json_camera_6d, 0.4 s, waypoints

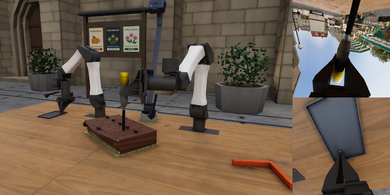R -554 89 1366, -1 98 18, -87 -10 48, 2. L -88 -17 794, -100 -5 0, 0 15 -99, 29. Camera 368, 1 -98 -19
{"right": {"position": [-0.554, 0.089, 1.366], "rotation": [-0.491, 0.149, -0.858, -0.871, -0.098, 0.481], "gripper": 0.002}, "left": {"position": [-0.088, -0.017, 0.794], "rotation": [-0.045, 0.987, 0.154, -0.004, 0.154, -0.988], "gripper": 0.029}}

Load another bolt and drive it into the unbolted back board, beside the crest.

{"right": {"position": [-0.555, 0.086, 1.366], "rotation": [-0.491, 0.148, -0.859, -0.871, -0.109, 0.479], "gripper": 0.000}, "left": {"position": [-0.088, -0.016, 0.794], "rotation": [-0.045, 0.987, 0.154, -0.004, 0.154, -0.988], "gripper": 0.024}}
